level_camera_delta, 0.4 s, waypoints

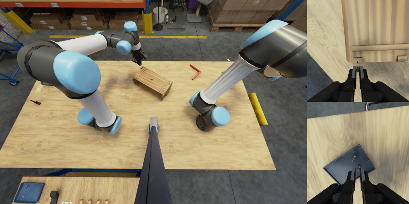R 746 784 599, -4 100 1, -12 0 -99, 10. L -116 677 635, 8 100 -4, -58 1 -81, 6. Camera 839, 0 93 38, 100 0 0

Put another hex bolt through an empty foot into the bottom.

R500500500500500500501 L506505495501500499494
